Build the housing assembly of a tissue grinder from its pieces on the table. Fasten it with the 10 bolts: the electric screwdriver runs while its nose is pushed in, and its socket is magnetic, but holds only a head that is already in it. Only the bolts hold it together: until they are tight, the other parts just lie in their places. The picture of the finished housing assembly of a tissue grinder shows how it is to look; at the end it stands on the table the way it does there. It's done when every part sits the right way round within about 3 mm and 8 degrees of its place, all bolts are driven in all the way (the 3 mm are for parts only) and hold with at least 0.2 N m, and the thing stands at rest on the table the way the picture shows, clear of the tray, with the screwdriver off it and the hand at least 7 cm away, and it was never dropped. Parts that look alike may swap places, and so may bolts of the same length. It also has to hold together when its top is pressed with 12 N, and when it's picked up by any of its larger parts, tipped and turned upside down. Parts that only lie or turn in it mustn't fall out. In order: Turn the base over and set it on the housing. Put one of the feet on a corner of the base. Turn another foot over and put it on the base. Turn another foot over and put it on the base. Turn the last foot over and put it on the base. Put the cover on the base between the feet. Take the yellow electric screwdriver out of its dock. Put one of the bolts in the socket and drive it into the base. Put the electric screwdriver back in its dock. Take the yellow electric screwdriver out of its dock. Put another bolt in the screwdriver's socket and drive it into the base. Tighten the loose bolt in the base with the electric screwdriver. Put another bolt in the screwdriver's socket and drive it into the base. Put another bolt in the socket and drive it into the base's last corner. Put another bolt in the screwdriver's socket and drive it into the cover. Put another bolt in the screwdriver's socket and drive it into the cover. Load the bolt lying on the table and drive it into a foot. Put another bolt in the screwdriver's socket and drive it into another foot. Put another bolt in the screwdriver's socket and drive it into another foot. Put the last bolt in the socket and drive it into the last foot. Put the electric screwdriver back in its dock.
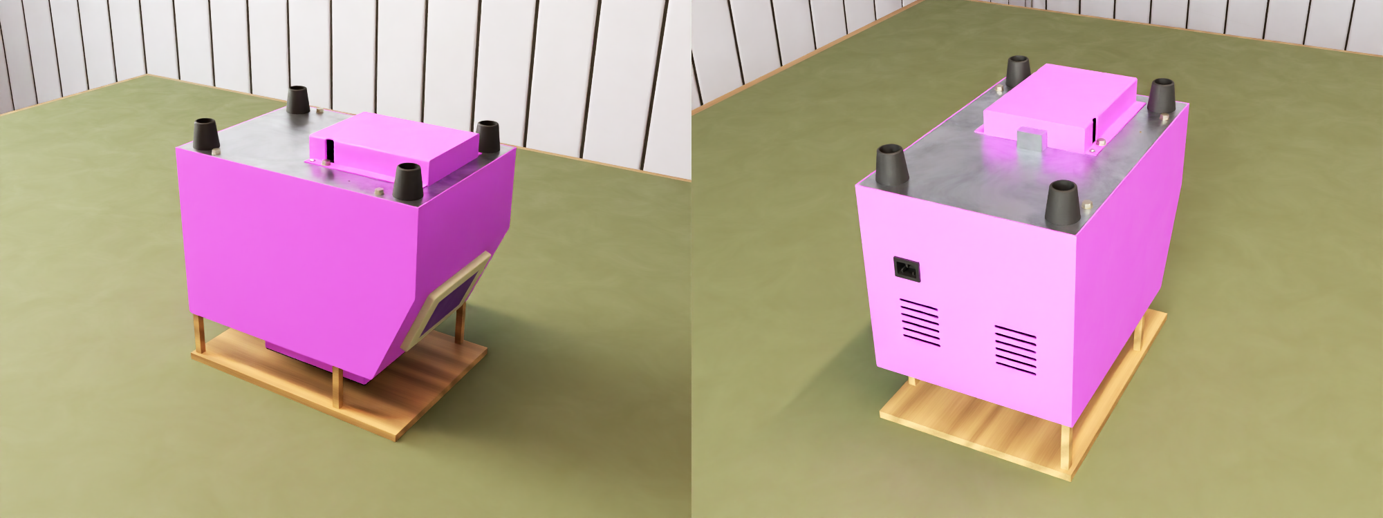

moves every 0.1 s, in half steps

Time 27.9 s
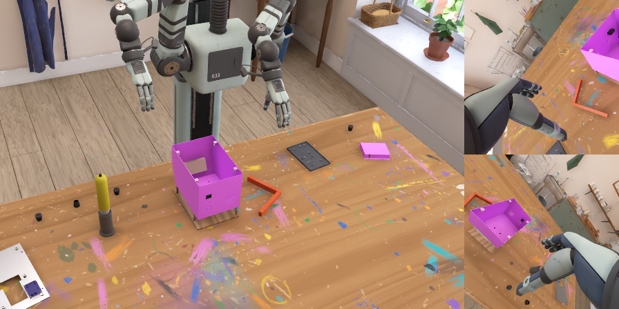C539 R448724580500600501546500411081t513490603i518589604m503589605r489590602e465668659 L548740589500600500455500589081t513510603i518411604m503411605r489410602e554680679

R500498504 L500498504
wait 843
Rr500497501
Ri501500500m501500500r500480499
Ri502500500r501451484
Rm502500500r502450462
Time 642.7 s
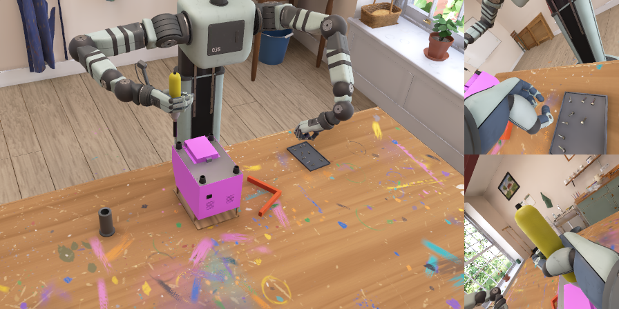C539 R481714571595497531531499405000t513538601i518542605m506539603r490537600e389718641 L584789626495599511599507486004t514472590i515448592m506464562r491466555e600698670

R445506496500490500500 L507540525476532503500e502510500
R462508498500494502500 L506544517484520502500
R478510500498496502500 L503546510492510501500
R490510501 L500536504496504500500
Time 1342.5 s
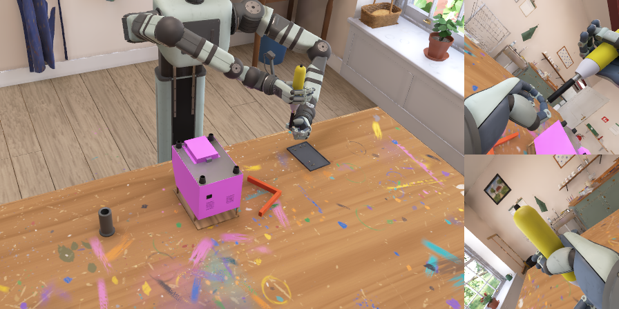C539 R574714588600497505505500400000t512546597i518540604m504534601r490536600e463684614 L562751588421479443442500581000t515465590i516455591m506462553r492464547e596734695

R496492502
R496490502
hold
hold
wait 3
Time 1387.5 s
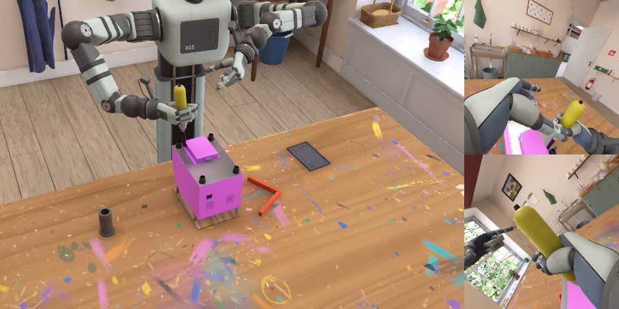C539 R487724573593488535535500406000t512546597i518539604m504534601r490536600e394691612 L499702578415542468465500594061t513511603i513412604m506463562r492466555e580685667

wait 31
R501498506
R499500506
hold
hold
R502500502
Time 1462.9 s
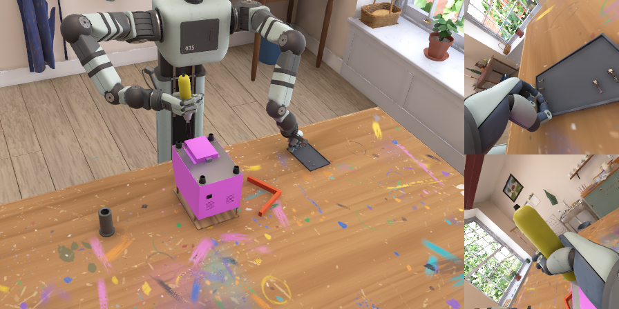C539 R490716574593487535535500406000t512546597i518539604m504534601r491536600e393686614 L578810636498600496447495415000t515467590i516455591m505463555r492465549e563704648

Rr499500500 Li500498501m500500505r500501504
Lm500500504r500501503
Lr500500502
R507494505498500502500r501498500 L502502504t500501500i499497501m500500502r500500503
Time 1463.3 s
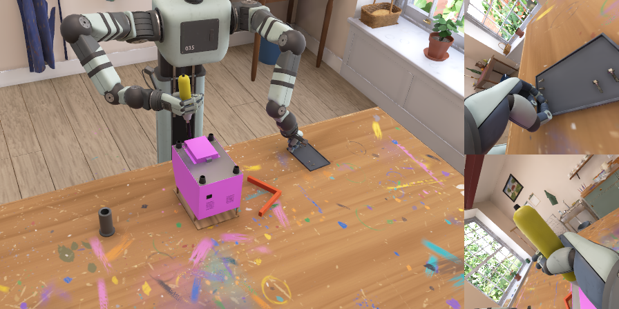C539 R490716574593487535535500406000t512546597i518539604m504534601r490537600e393686614 L578810636498600496447495415000t515468590i516454591m505463560r492466553e563704648

R536484512498500504500 L504504504m500500502
R565472521499500506500 L504506504498500502500
R571470525499500506500 Li499497502
R563474523 L504504504t500499501i499498503
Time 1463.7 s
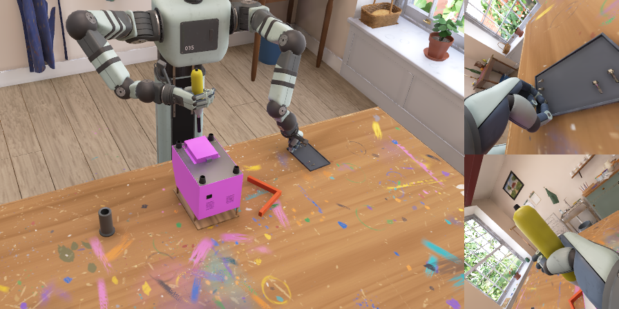C539 R500712577593490535536501407000t512546597i518539604m504534601r490536601e400682612 L579810636497600495447494415000t515469590i516454590m505464562r492466555e563704648

R556476520498500502500 Lt500496501i500502502
R556478518498500504500r500498499 Li500502502
R558478518 Lt500501500i500499501
R558476520 Lt500499498i500501499r500500499
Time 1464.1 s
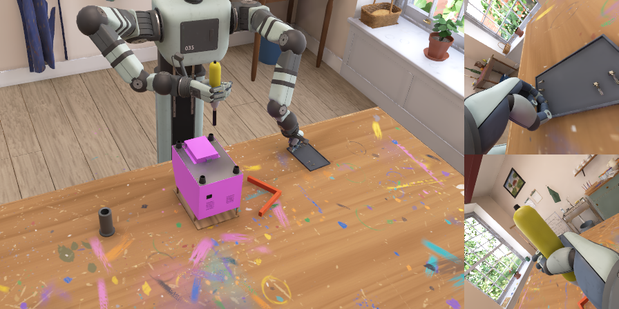C539 R512707581593492536536501407000t512546597i518539604m504534601r490536600e408677611 L579810636497600495447494415000t514467591i516455591m505464562r492466556e563704648

R558476520498502502500r501498499 Lt501496497i501503498m500500498r500500497
R556474520496502504500 Lt501494497m500500497
R556474520 Lt501495498r500500498
R556476518498500504500 Li500503499m500500497r500500498
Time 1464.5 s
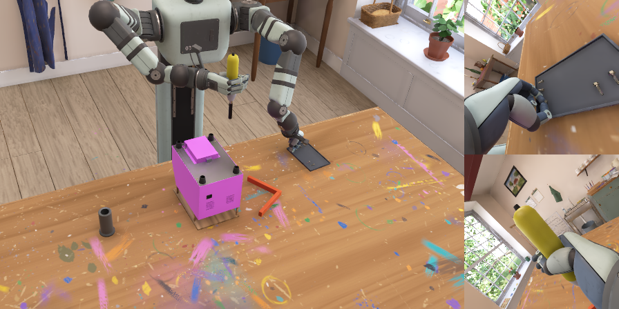C539 R525702585593493535535500406000t512546597i518539604m504534601r491536600e417673611 L579810636497600495447494415000t515467590i517455590m505464560r492466553e563704648

R556478518t505516491 Lr500500498
R556478518 Lm500500497r500500498
R556478520498500502500r500499499 Lr500500498
R556476518498500504500 Lm500500497r500500498
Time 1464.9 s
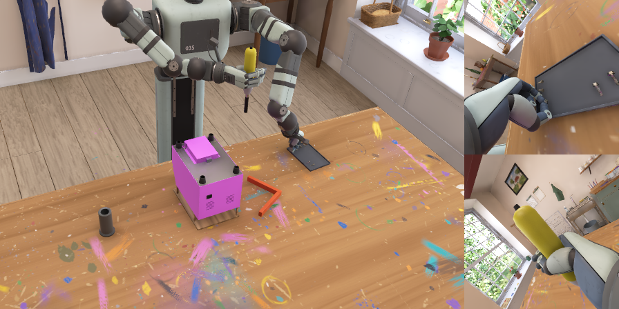C539 R537698588593495535536500407000t512546597i518539604m504534601r491536600e427669613 L579810636497600495447494415000t515467590i516456590m505463556r492466550e563704648

R556476518 Lr500499498
R556476518 L498502502m500500498r500499498
R556476518498500502500 Lm500499498
R554476518498500504500 Lt500497499i500502500r500499499
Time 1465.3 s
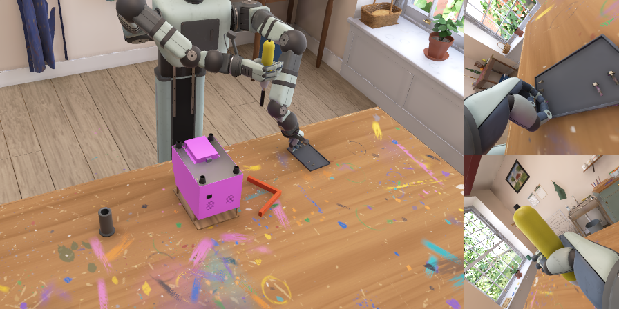C539 R550694591593496536536501407000t512546597i518539604m504534601r490536600e437666615 L579810636497600495447494415000t515467590i516456590m505463554r492465548e563704648

R548478517 Lm500499500r500499500
R540480516 Lm500500502r500500501
R528484513498502502500 L498502502i500501500r500500502
R517490508t505517490 Lm500500502
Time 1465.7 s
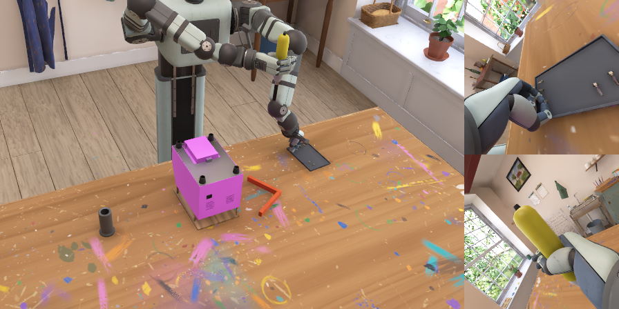C539 R559690594594498535535501406000t512546597i518539604m504534601r490536600e444664618 L579810636497600495447494415000t515467590i516456590m505463554r492465549e564704648

R506494503 L498500502r500500501
Lm500500501
L498498502i500502500
Ri498482490 L498496502
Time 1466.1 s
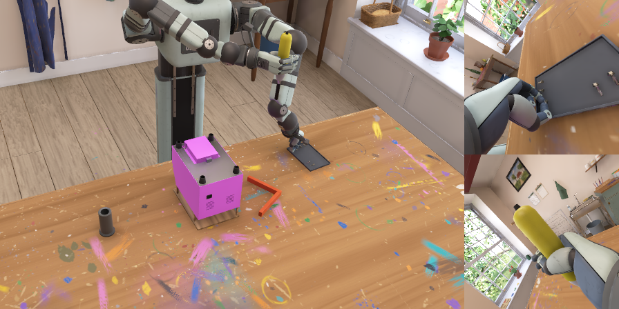C539 R560690594594498535535501406000t512546597i518539604m504534601r490536600e445664618 L579810636497600495447494415000t515467590i516455590m505463556r492465549e564704648

L498494502
Rr500500501 L498490502i501503499
L498484502t501496499i501504498
Rr500499500 L498480502t501495498i501505497m500500499r500500499
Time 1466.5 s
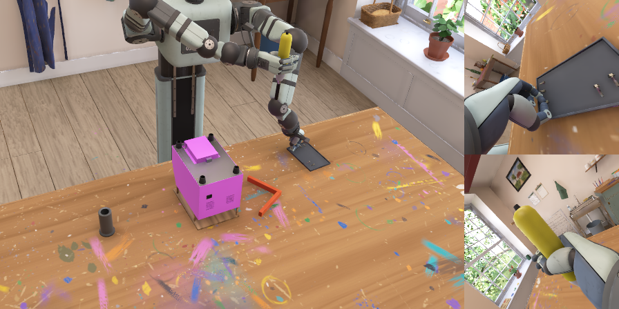C539 R560690594594498535535501406000t512546597i518539604m504534601r490537601e445664618 L579808636497600495447494415000t515466590i516456591m505463556r492465549e564702649

Rr501497498 L498474502m500500498
L498472502r500499498
L498482502i501506497m500500498
Rr500499500
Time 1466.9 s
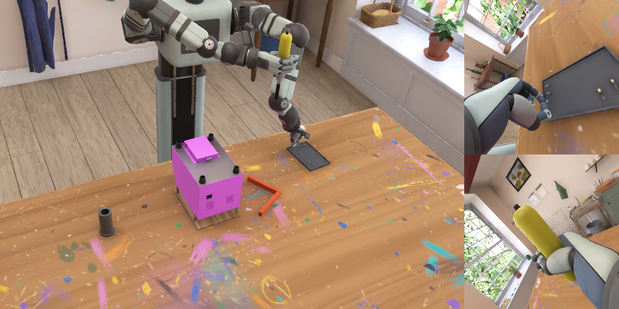C539 R560690594594498535535501406000t512546597i518539604m504534601r491536600e445664618 L579803636497600495447494415000t515466590i516456591m505463554r492464548e564698649

L500498502
hold
L498498502
Rr500498499 Li501505496
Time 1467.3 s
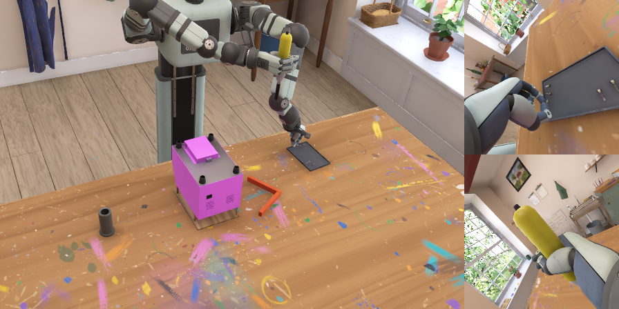C539 R560690594594498535535501406000t512546597i518539604m504534601r490536601e445664618 L579803636497600495447494415000t515466590i516456591m505463553r492464547e564698649

hold
hold
hold
hold
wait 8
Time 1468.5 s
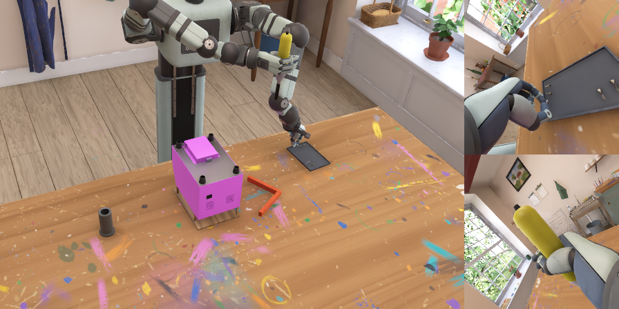C539 R560690594594498535535501406000t512546597i518539604m504534601r490536600e445664618 L579803636497600495447494415000t515466590i516456591m505463553r492464547e564698649

Li501506496
hold
hold
hold
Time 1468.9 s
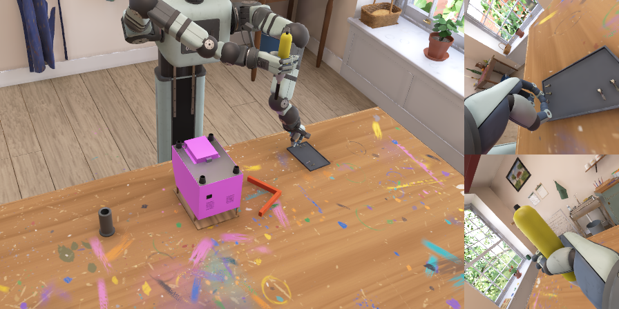C539 R560690594594498535535501406000t512546597i518539604m504534601r490536600e445664618 L579803636497600495447494415000t515466590i518456591m505463553r492464547e564698649

hold
hold
hold
Rr501498499 L498490502
L498478502
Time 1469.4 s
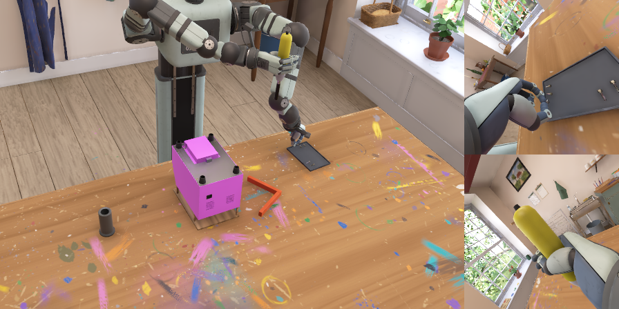C539 R560690594594498535535501406000t512546597i518539604m504534601r490536600e445664618 L579802636497600495447494415000t515466590i518456591m505463553r492464547e564698650

L496462500500504500500
Rr500499499 L496452500500508500500t501495498
L496452500500516500500
L496458498500526500500
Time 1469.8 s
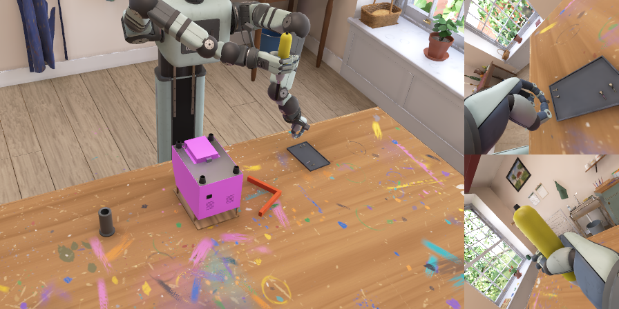C539 R560690594594498535535501406000t512546597i518539604m504534601r490536600e445664618 L579793635496600495439494421000t515466590i518456591m505463553r492464547e564690652

L496472496500536500500
L496486496500540500500
L498494496500544500500i500506495
L498496496500546500500
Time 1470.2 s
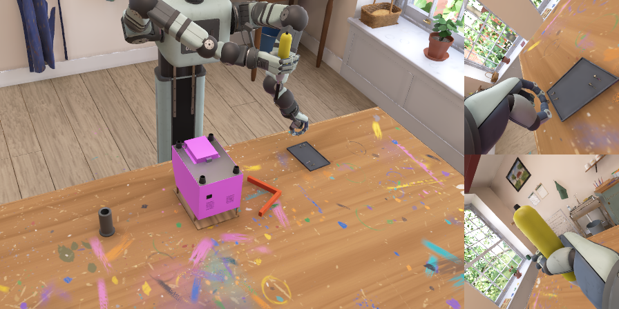C539 R560690594594498535535501406000t512546597i518539604m504534601r490536600e445664618 L578790634495600497418494443000t515466591i519456591m505463553r492464547e562684652

L496494496500544500500
L496494498500544500500
L498494498498546500500t501495497i497502500
L498494496498544500500
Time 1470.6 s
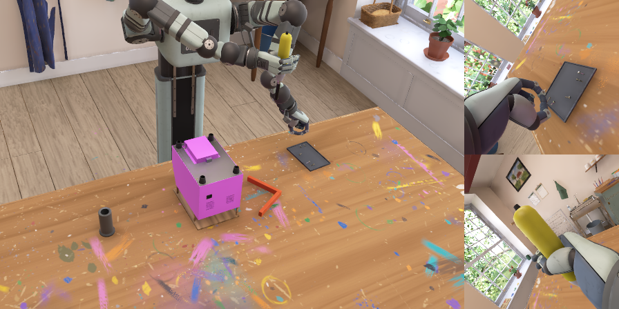C539 R560690594594498535535501406000t512546597i518539604m504534601r490536600e445664618 L578789633494600498404493474000t515465590i518457590m505463553r492464547e560680654

L498500504500492500500t501495497
Li500504498
L498500502
hold
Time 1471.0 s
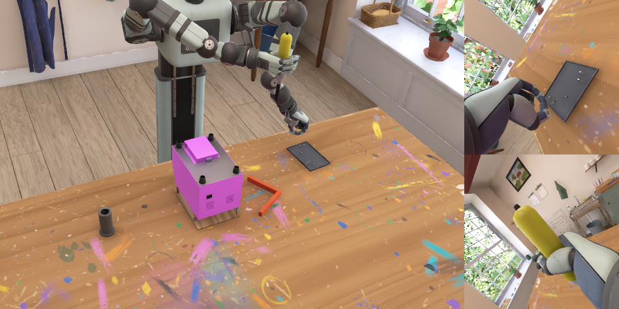C539 R560690594594498535535501406000t512546597i518539604m504534601r490536600e445664618 L578790633494600498406493467000t514465590i517457591m505463553r492464547e560681653

Rr500500501 Li500504498
hold
Rr500499500
Rr501497499
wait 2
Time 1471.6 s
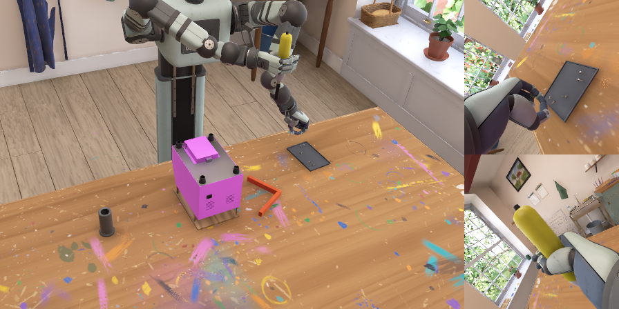C539 R560690594594498535535501406000t512546597i518539604m504534601r490536601e445664618 L578790633494600498406493467000t514465590i517457591m505463553r492464547e560681653

hold
hold
hold
hold
hold
hold
hold
hold
hold
hold
hold
hold
hold
hold
hold
Rr500498498
hold
Rr500498499
Rr500499500
hold
hold
hold
Rr501498499
hold
hold
hold
hold
hold
hold
Rr500499500
hold
hold
Rr501497499
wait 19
Rr501497498
hold
Rt504516491
Rr500499499
hold
hold
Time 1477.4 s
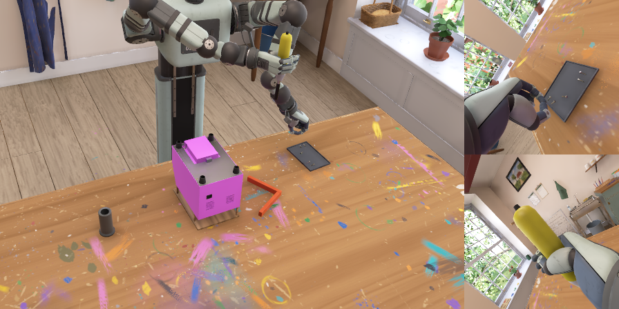C539 R560690594594498535535501406000t512546597i518539604m504534601r490535600e445664618 L578790634494600498406493467000t514465590i517457591m505463553r492464547e560681653

hold
Rr500499500
hold
hold
hold
Rr501498499
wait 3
Rr500499499
hold
Rr500499500
hold
hold
Rr501498499
Rr501497499 L498498502500498498500
L500498504502496496500t501499498i500500499m500500502r500501502
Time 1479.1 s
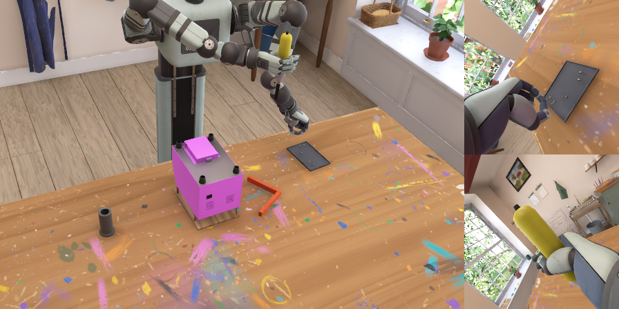C539 R560690594594498535535501406000t512546597i518539604m504534601r490536600e445664618 L578790634494600498406494466000t514465590i517457591m505463553r492464547e560681653

Rr500498499 L503500508503490492500t500506501i499493501m500500505r500502505
L507502513506478485500t501510501i499490501m500502507r500501506
L512502519508468483500t500509501i498491501m500501507r500501505
L516506522510462483500m500500505r500501504
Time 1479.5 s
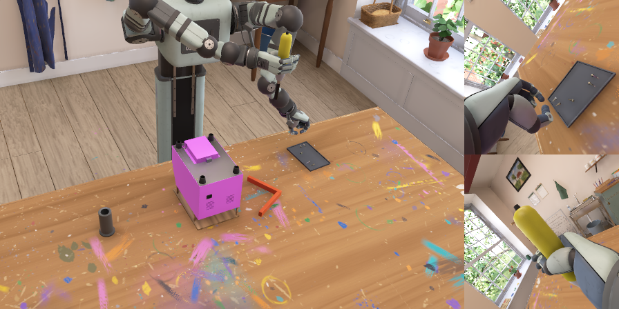C539 R560690594594498535535501406000t512546597i518539604m504534601r490535600e445664618 L580790636503600502412504452004t515473590i516448591m505464560r492465553e557685650

L519512524508460485500t500502500
L516522522507466487500
L512532517505476491500
L505536512504488496500
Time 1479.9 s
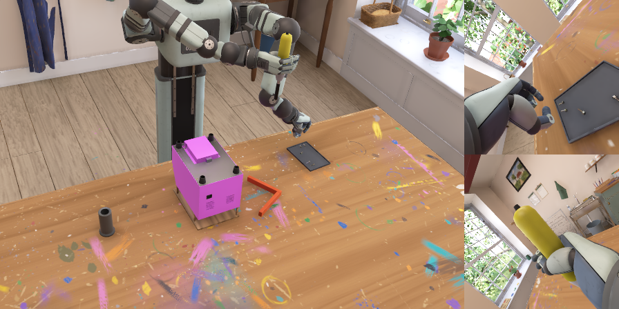C539 R560690594594498535535501406000t512546597i518539604m504534601r490535600e445664618 L584795640511599510427515433007t515475590i515446591m505464562r492466556e556694646

L503536506
L498528502
L498516500500500500500
L498506502
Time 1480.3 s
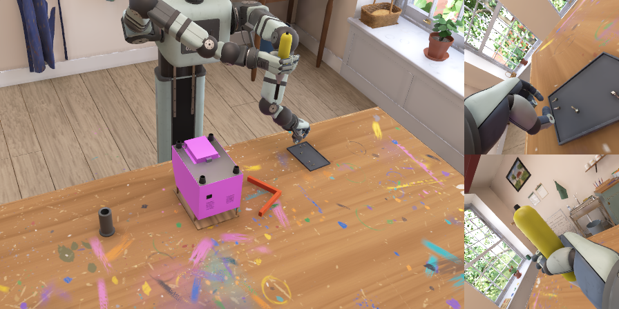C539 R560690594594498535535501406000t512546597i518539604m504534601r490535600e445664618 L585801641511599511429516432007t515475590i515446591m505464562r492466556e555700645

L498500502
hold
Rt504517490
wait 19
L498500502
L498506502
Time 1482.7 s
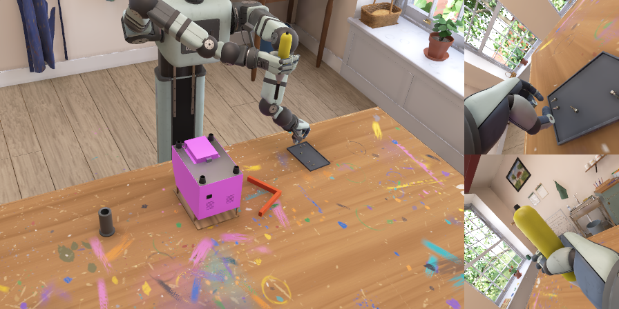C539 R560690594594498535535501406000t512546597i518539604m504534601r490535600e445664618 L585802641511599511429516432007t515475590i515446591m505464562r492466556e555700645

L500516502
L500526502
L500530502500502500500
L500526504
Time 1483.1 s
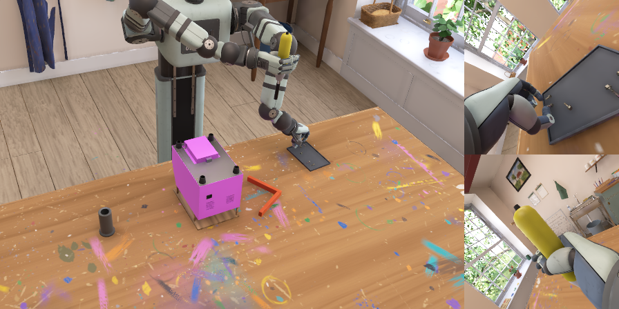C539 R560690594594498535535501406000t512546597i518539604m504534601r490535600e445664618 L585807641511599511428516432007t515475590i515446591m505464562r492466556e555705644

L500520504
L498510502
L498504502
L498504504
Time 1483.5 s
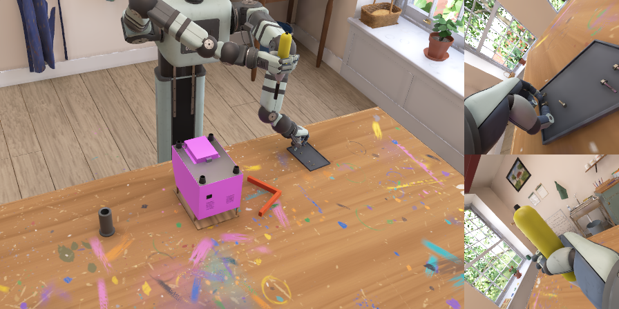C539 R559690594594498535535501406000t512546597i518539604m504534601r490535600e445664618 L585810641511599511428515432006t514473589i515446591m505464562r492466556e555708644

hold
L498504504500500500500t500502502
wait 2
Lt500503503
hold
Lt500502502i500501500
Lt500501501
Lt501498500i501503499m500500499r500500498
Lt501495499i501506498m500500497r500500497
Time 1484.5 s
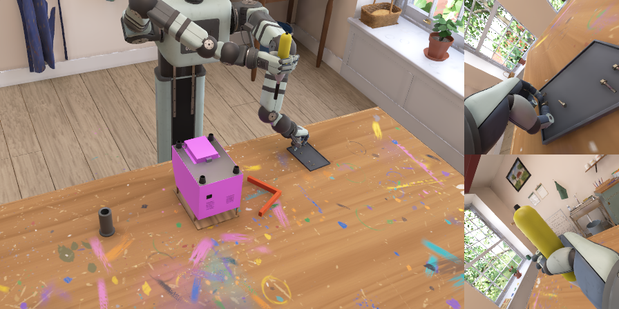C539 R559690594594498535535501406000t512546597i518539604m504534601r490535600e445664618 L585810641511599510428515432005t514473589i515448591m505464562r492466555e555708644

L500504504i501505498
Lt500496499i500504498m500500497r500500498
Lt500502502i499497502m500500502r500500502
Lt500503502m500500502r500500503
